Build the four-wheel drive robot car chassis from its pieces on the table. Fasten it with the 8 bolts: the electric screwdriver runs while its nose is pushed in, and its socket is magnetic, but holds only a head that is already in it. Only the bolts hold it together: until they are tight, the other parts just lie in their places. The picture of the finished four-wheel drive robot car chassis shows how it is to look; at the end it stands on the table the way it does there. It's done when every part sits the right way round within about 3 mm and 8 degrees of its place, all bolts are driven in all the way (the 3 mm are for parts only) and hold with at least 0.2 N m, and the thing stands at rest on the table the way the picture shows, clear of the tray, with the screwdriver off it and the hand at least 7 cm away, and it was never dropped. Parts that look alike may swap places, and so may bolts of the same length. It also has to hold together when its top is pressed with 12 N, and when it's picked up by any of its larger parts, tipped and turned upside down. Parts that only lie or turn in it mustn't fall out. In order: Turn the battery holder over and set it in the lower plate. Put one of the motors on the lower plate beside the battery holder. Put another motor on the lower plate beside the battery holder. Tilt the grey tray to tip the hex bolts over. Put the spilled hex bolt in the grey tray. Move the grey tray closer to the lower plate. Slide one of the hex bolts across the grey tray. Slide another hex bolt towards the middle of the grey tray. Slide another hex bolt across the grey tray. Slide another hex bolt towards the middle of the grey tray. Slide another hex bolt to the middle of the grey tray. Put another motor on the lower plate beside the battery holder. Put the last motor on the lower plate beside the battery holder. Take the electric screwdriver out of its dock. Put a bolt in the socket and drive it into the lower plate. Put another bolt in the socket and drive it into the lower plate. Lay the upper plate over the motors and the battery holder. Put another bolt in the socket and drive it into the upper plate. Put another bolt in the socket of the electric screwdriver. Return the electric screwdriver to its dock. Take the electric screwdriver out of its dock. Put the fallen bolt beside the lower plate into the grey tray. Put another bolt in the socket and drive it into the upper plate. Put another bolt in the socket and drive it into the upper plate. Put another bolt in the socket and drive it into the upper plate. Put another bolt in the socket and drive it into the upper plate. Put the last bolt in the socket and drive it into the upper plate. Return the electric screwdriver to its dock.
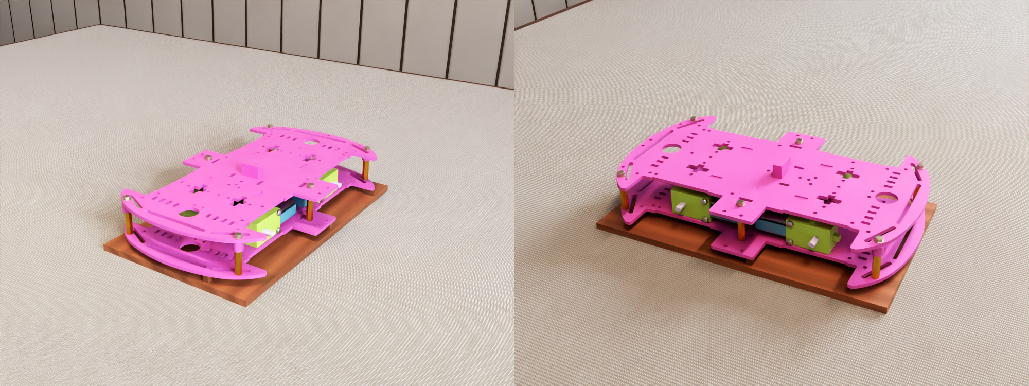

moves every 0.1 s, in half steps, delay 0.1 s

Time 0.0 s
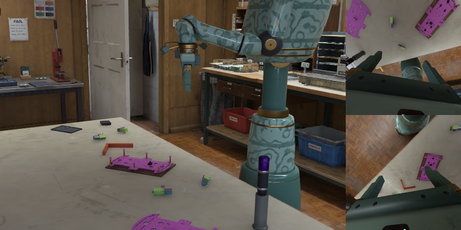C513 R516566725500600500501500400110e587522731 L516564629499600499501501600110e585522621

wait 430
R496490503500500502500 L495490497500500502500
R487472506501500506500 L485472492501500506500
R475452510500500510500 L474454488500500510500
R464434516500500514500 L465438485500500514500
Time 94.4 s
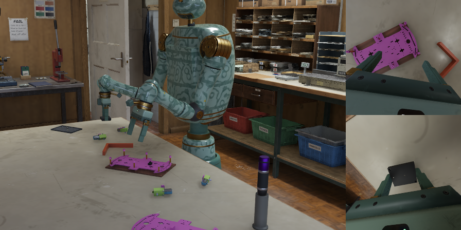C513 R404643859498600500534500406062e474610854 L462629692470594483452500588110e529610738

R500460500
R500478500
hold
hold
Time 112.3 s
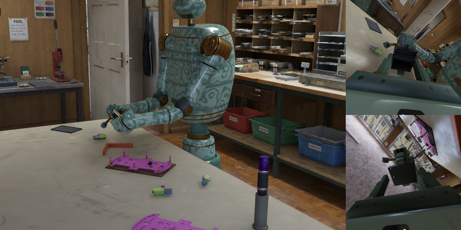C513 R438619749528489405548588504082e486612834 L438621749471512595582452531054e515603733

R496502525
R491502536
R488502540
R489504534
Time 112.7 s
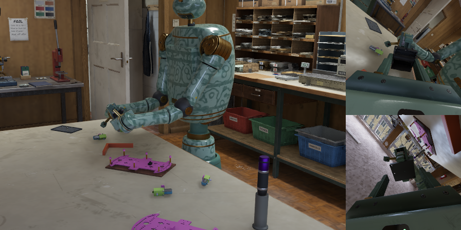C513 R435620756528489405548588504082e485613839 L438621749471512595582452531054e515603733

R494502525
R498500514
hold
hold
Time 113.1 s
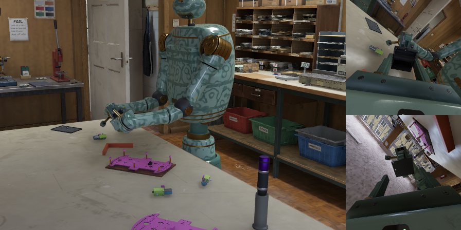C513 R435620759528489405548588504082e485613841 L438621749471512595582452531054e515603733

R500500500
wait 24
L504500497498498498500
L509506480487496494500
L518514461478494489500
L527520439467494483500
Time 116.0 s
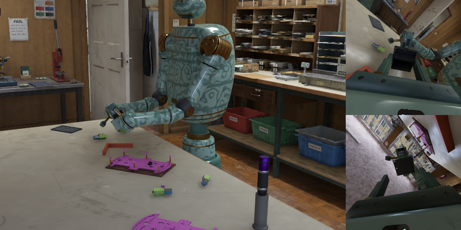C513 R435620759528489405548588504082e485613841 L441623743469525591577451540054e518605731

L533524422459492480500e530510461
L536528416456490478500
L537530413456490476500
L537528413454490477500e526498456
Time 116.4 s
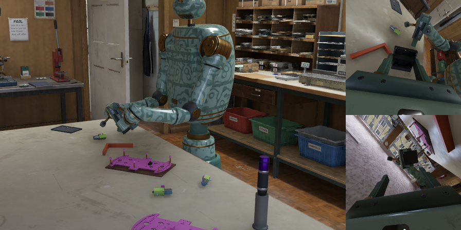C513 R435620759528489405548588504082e485613841 L449629723470560574565456562054e525606721

L537526411454488477500
L539526413454490477500e521494462
L541524411454490477500
L539524411454488475500e515492467
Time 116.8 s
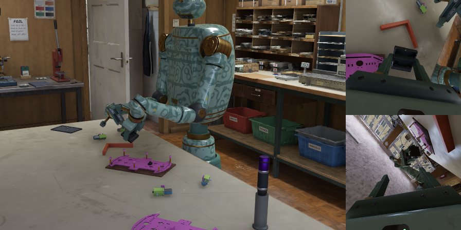C513 R435620759528489405548588504082e485613841 L458634704478586546552471580054e530605712

L539524411454488475500
L539522411454490477500e509492476
L537520411454490477500
L535522422459490480500
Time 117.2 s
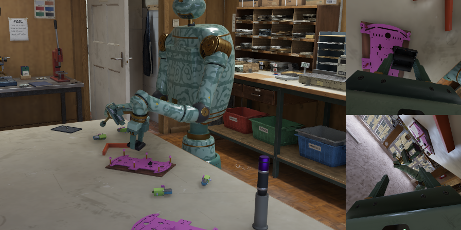C513 R435620759528489405548588504082e485613841 L466638686491598516543490590054e533603706

L529526437467492483500
L516530461480496489500
L506528485
L502516498498500500500
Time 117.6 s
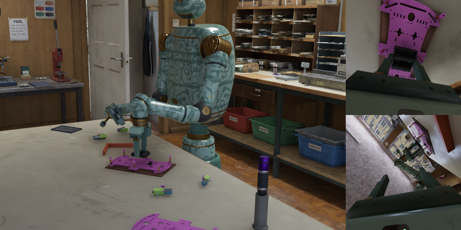C513 R435620759528489405548588504082e485613841 L469644677499600499539501592054e534603704

hold
L500500502
hold
hold
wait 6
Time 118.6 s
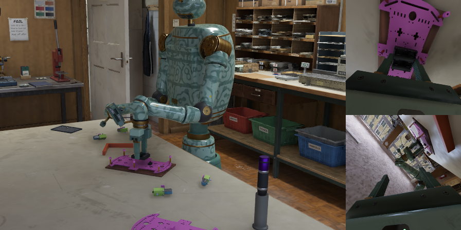C513 R435620759528489405548588504082e485613841 L469645677499600499539502592054e535603704

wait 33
L500500502
L500508502
L503518504
L503518504
L500514502
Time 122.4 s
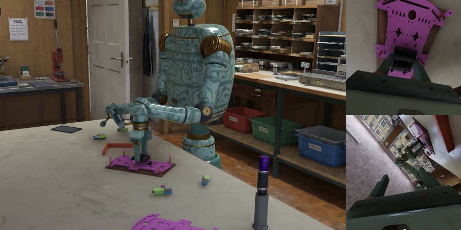C513 R435620759528489405548588504082e485613841 L470649678499600499539501592054e535603704

L500512500
L500512500
L500510500
L500506500
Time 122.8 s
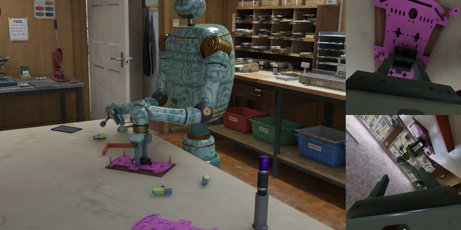C513 R435620759528489405548588504082e485613841 L470651677499600499539501592054e536603704

L500504500
hold
L500504500500500500500
hold
hold
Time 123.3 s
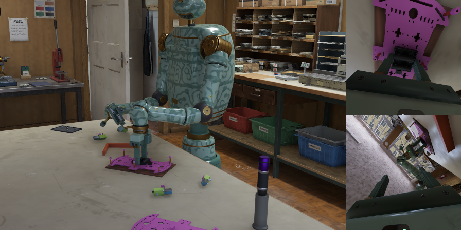C513 R435620759528489405548588504082e485613841 L470651677500600499539501592054e535603704

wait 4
L500502500
L500502498
L499502496
hold
L499502496
hold
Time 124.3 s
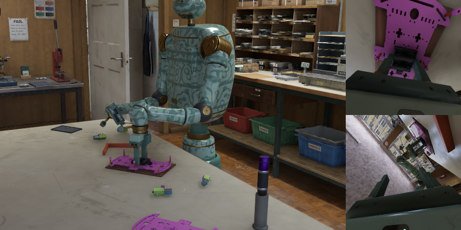C513 R435620759528489405548588504082e485613841 L469651677499600499539501592054e535603704

hold
L498498500
L498498502
L498500502
hold
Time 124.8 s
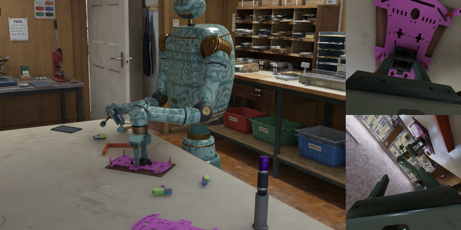C513 R435620759528489405548588504082e485613841 L469652677499600499539501592054e535603704

L500500500
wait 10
L502500500500500500514
L502500500500500500512
hold
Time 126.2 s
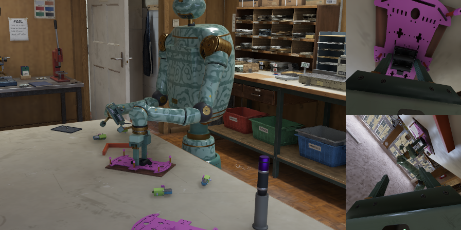C513 R435620759528489405548588504082e485613841 L469652676499600499539501592066e535603704

hold
L500490500
L500474502
L500458502
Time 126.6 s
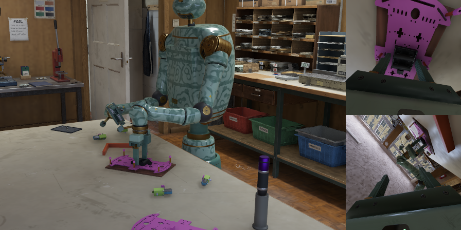C513 R435620759528489405548588504082e485613841 L469649677499600499539501592066e535603704

L500448500
L500448498e486498504
L500454500
L500468500
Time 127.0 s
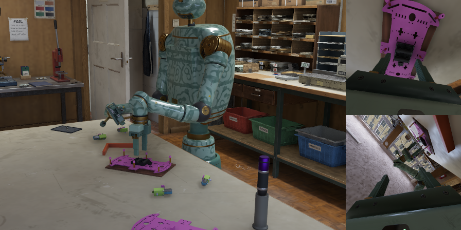C513 R435620759528489405548588504082e485613841 L469637676499600499539502592066e533602704

L500486500
hold
hold
hold
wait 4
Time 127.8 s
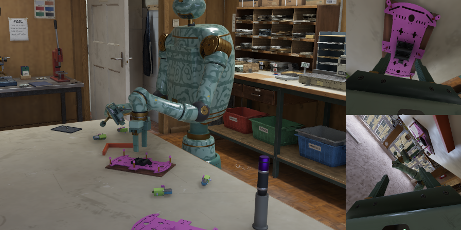C513 R435620759528489405548588504082e485613841 L469636676499600499539501592066e532602704

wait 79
R500500500500500500495
R493506505509496509500
R481516511523490521494
R472524516533484529500e448490514 L500498502
R468526517538482535493
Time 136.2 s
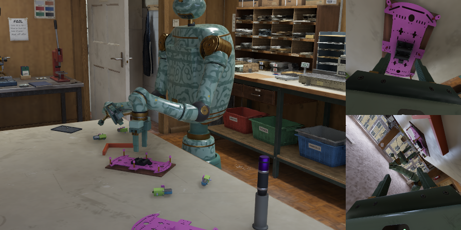C513 R431623761535508407535591521071e478612843 L469636677499600499539501592066e532602704

R464528518538482537500
R463528520538484535494
R463528522538484537500
R463526522538482537493
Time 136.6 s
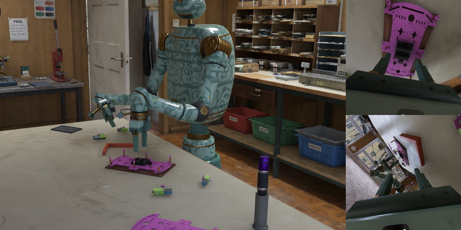C513 R423630765540544419505587550058e465607846 L469636677499600499539501592066e532602704

R461526522540482536500
R459528522540484536494
R459526524538484535500
R459522524538482535493e469478484
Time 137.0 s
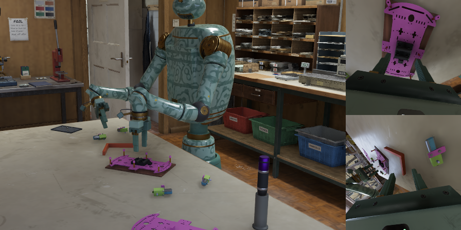C513 R415635769534572439479569570045e454602845 L469636677499600499539501592066e532602704

R457520525540482536500
R457518523538484537496
R463516522533486531500
R470512519526488524500
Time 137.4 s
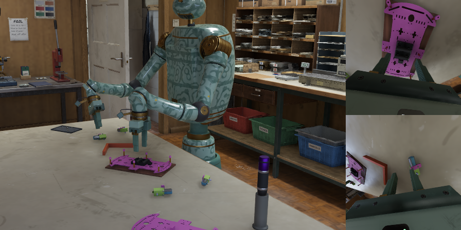C513 R406639774518593467454537581034e449597841 L469636677499600499539501592066e532602704

R481506511517492516500
R492502503507498507500
R500498500
hold
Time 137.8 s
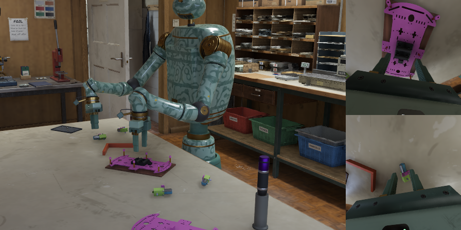C513 R402641776510597478448524582034e448596840 L469636677499600499539501592066e532602704

hold
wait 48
R500500500
R501516496500498500500
R502538490500496500500
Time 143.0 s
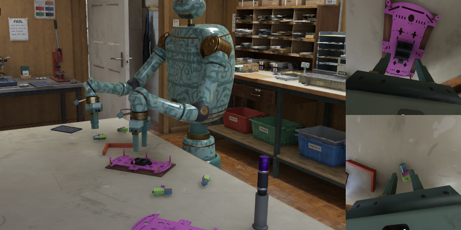C513 R402641776510597478448524582034e448596840 L469636677499600499539501592066e532602704

R502544488
R502540490498498502500
R503532493
R503524495
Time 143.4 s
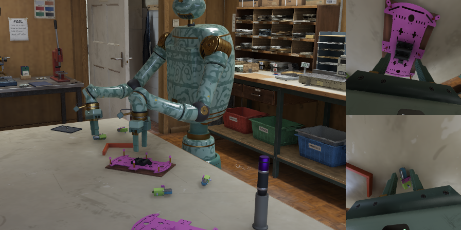C513 R403651773510597478446524580034e449597837 L469636677499600499539501592066e532602704

R504512497
hold
hold
R500500500500500500466
